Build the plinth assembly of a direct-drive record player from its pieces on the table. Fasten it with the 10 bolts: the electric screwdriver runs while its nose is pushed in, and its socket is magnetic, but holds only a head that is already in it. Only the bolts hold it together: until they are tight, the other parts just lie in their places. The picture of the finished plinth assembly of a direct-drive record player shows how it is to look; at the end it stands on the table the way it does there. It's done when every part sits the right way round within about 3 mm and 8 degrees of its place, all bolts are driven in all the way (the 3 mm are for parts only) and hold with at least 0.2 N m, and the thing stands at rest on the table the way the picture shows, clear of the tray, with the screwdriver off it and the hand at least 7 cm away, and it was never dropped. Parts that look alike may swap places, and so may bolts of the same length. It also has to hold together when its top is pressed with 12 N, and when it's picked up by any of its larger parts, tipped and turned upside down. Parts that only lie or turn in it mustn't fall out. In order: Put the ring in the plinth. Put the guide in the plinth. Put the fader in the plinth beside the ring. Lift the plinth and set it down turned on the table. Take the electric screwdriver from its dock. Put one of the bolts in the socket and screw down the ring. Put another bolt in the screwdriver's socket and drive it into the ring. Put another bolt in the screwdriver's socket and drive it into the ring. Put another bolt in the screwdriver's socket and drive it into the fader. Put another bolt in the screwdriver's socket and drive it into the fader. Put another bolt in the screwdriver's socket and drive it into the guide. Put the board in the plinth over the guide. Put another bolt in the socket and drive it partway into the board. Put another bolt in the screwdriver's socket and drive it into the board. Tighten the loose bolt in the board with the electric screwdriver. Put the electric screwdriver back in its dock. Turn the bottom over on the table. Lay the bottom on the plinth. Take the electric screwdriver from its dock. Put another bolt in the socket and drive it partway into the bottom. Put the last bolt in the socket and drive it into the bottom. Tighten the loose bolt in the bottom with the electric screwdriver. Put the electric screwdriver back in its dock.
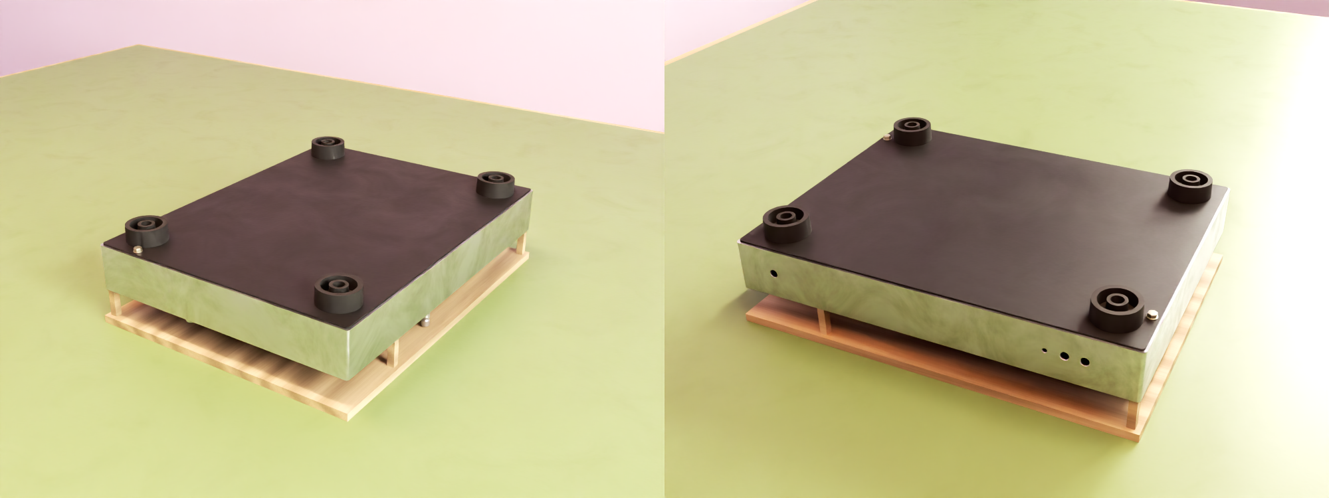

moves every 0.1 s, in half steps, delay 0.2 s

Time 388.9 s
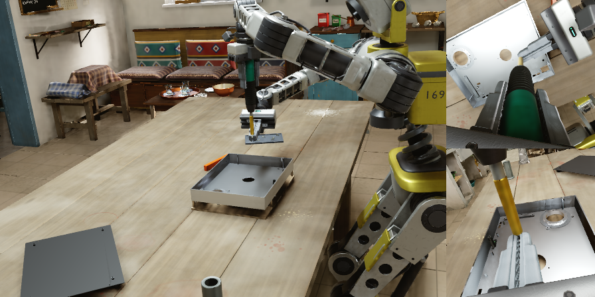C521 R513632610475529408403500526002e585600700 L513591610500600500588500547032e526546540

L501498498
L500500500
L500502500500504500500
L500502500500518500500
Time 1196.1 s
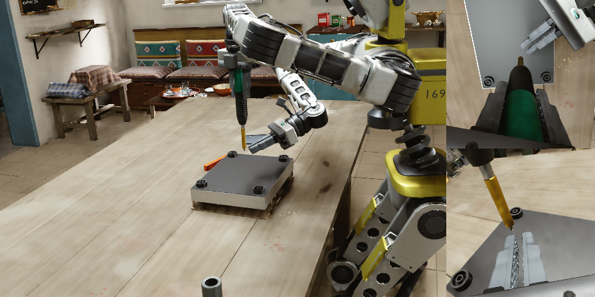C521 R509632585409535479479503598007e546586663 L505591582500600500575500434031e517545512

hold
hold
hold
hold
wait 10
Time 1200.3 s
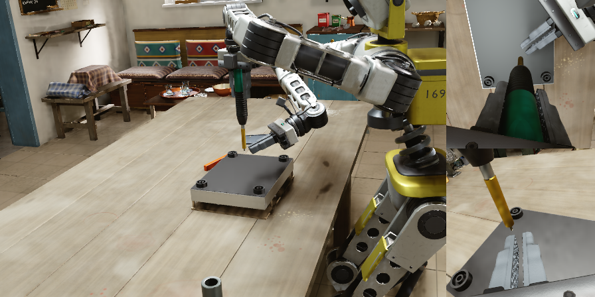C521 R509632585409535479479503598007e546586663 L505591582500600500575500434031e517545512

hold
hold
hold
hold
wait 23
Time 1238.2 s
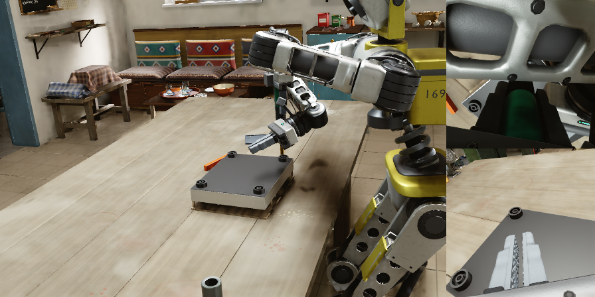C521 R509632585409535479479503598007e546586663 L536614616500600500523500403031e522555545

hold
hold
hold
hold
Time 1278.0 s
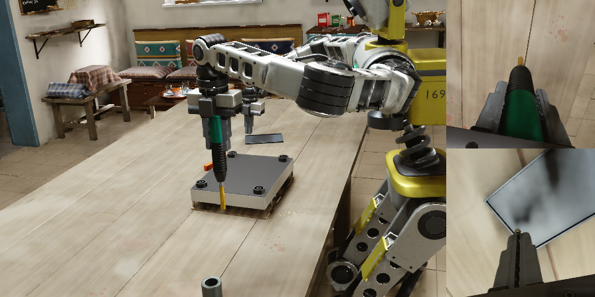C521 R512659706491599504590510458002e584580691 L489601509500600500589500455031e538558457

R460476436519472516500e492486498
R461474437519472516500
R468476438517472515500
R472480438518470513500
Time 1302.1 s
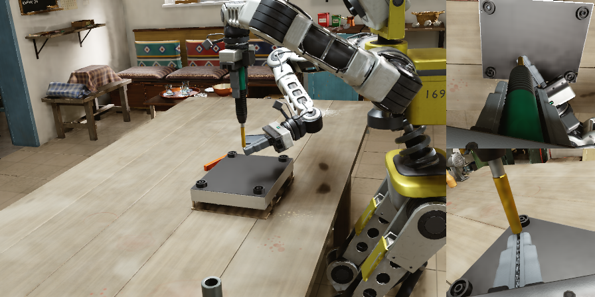C521 R505632582407529476475500597002e544585660 L505590583500600500560500580031e522535513

L500500500500538500500
L500500500500538500500
L500502500500538500500
L500502500500538500500
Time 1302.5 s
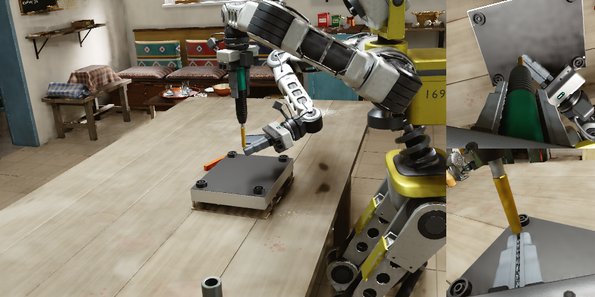C521 R505632582408529476475500597002e544585660 L505590583500600500581500559031e521537513

L500502500500538500500e498502499
L502500501500538500500
L502500501500540500500
L502500501502540501500
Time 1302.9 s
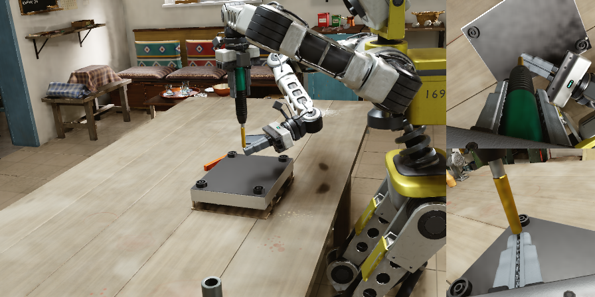C521 R505632582407529476475500597002e544585660 L505591582501600499594500534031e521538513

L502500501502538501500
L500498500500538500500
L500498500500538500500
L500498500500538500500
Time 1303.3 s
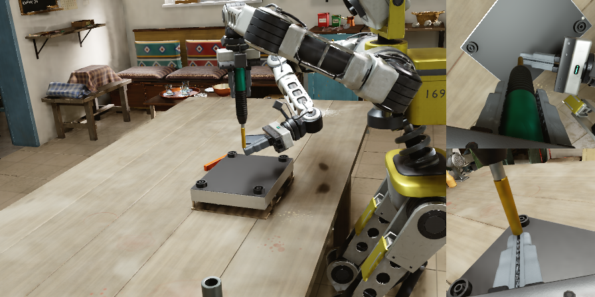C521 R505632582407529476475500597001e544585660 L505591582500600500600500504031e520540512

L500498500500538500500
L500498500500538500500
L500500500502538501500
L500500500502536501500
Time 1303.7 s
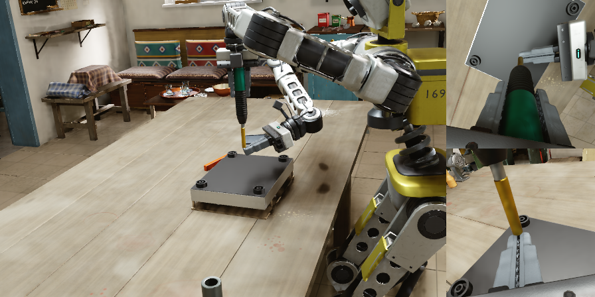C521 R505632582407529476475500597002e544585660 L505591582500600499597500476031e519542512

L500500500500524500500
hold
hold
hold
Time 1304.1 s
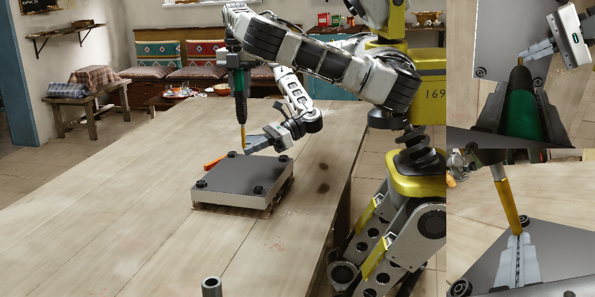C521 R505632582407529476475500597001e544585660 L505591582500600500589500455031e518543512

hold
hold
hold
hold
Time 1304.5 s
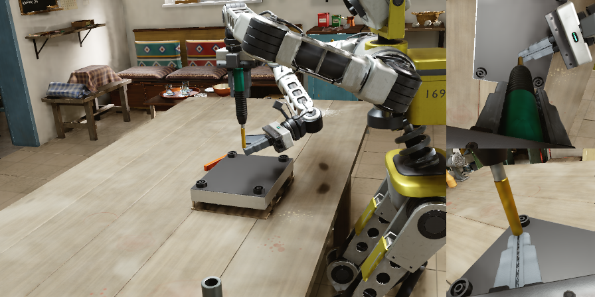C521 R505632582407529476475500597001e544585660 L505591582500600499589500455031e518543512

hold
hold
hold
hold
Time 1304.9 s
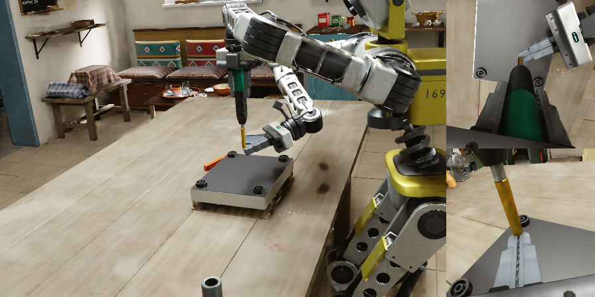C521 R505632582407529476475500597001e544585660 L505591582500600500590500455031e518543512

hold
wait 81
R500500500500500500514
R500500500500500500507
hold
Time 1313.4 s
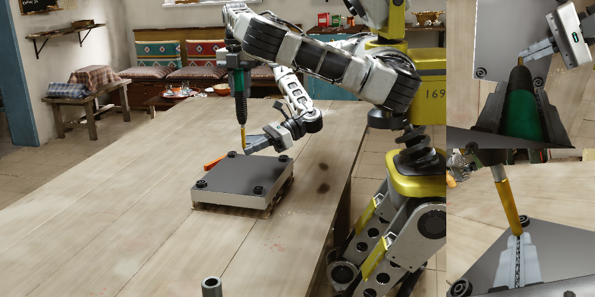C521 R505632582407529476475500597002e544585660 L505591582500600500590500455031e518543512

hold
hold
hold
R505500503 L498494499
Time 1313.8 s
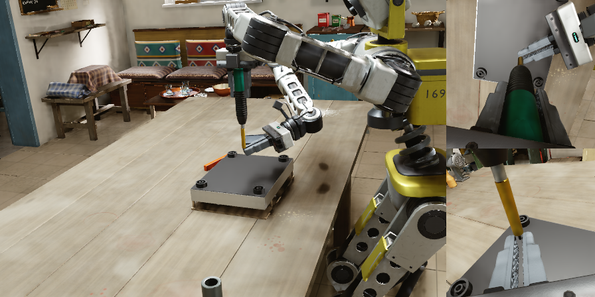C521 R505632582407529476475500597007e544585660 L505591582500600500590500455031e518543512

R521500508 L493484497
R521500521500504496500 L480484490
R497496543498510486500 L455504478
R471490561496514476500e529446550 L433528468
R455486571494516471500 L426540464
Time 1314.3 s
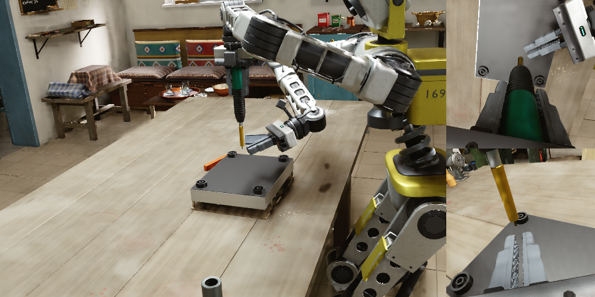C521 R508632586408531478477501597007e546583664 L502589581500600500590500455031e518544511

R452486572495518469500 L424540464
R457490575496518467500 L424538464
R466494575493518468500 L428534465
R475494575493520468500 L441530471
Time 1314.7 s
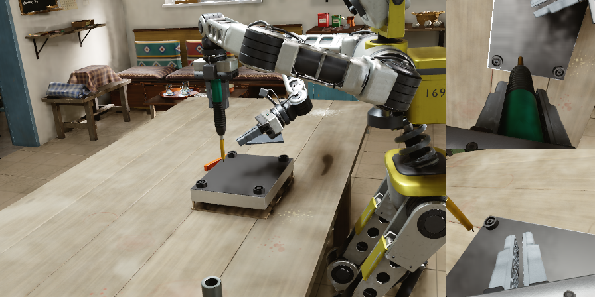C521 R499629601415550487490509599007e555570675 L486598573500600500590500455031e515550508

R484496574495518469500 L457528479
R491496573495518469500 L475524488
R498500574495518469500 L488520497
R501500572495518469500 L497518501
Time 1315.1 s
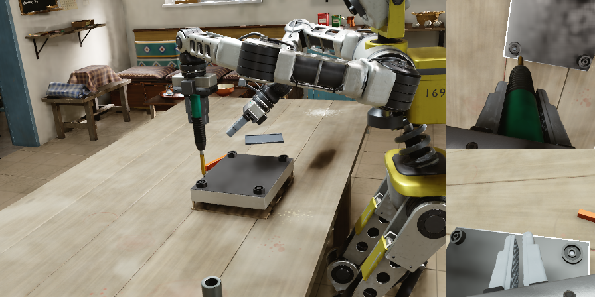C521 R494628617428569495506514599007e564561681 L474605568500600500590500455031e514555508

R506502570496518467500 L502520501
R514504569494520466500 L502518501
R521504568493520468500 L500512500
R527506568495518469500e528508516
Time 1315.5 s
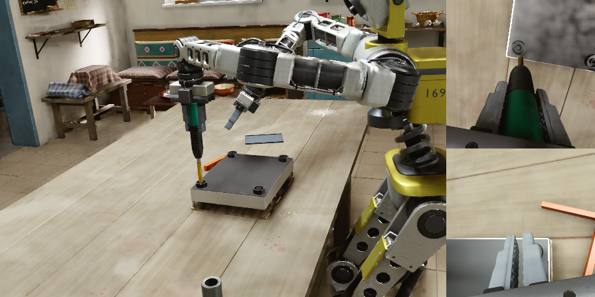C521 R494628631443582500521514597007e569558683 L473609568500600500590500455031e513556508

R533506569495518469500 Le503494499
R539508567493518468500
R545510568495518469500 L502496501
R555514571496518467500
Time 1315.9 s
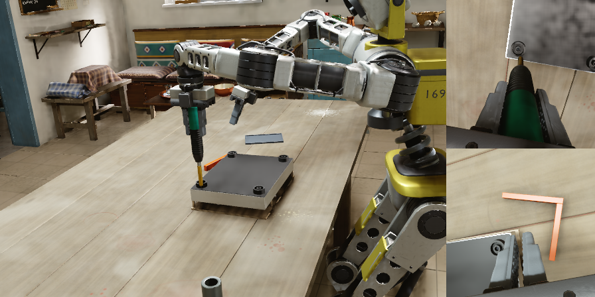C521 R500629646464593503538512592007e575558686 L473611568500600500590500456031e513557508

R559516571495518469500
R555514562496516471500
R545512549498514477500
R529508532499508484500e513516506
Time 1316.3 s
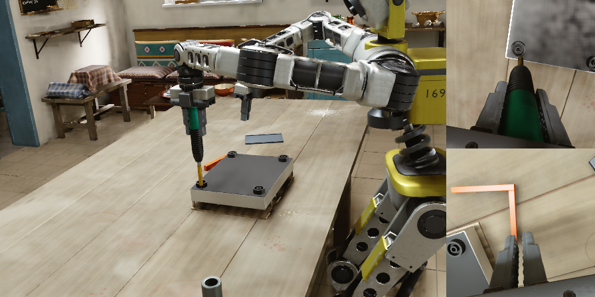C521 R512632663490599501553505585007e583561690 L473611568500600500590500455031e513557508

R516504517500504491500
R505500507
hold
R500500500
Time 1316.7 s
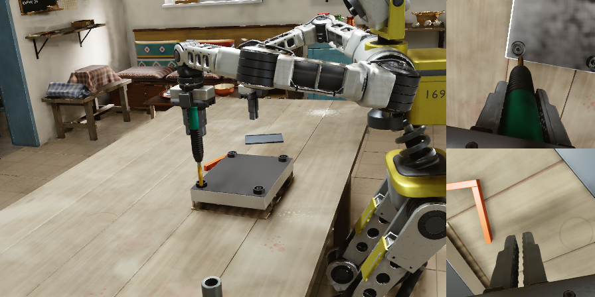C521 R518634669500600500558500582007e585563691 L473611568500600500590500456031e513557508

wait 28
L501500498
hold
L502502501
hold
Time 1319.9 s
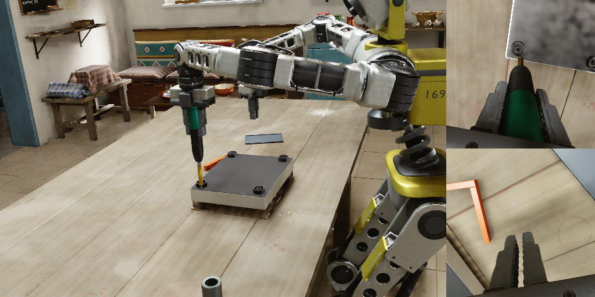C521 R518634669500600500558499582007e585563691 L473611568500600500590500455031e513557508

L502500501
L500500500
hold
hold
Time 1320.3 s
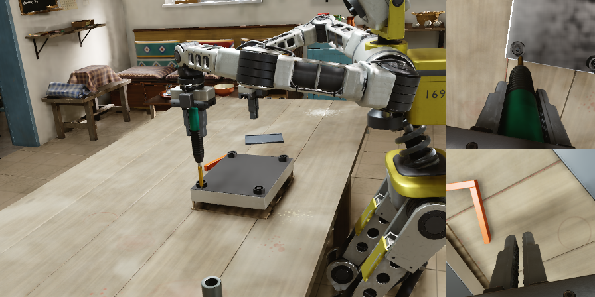C521 R518634669500600500558499582007e585563691 L473612568500600500590500455031e513557508

L501498498
hold
L503496499
L504496502
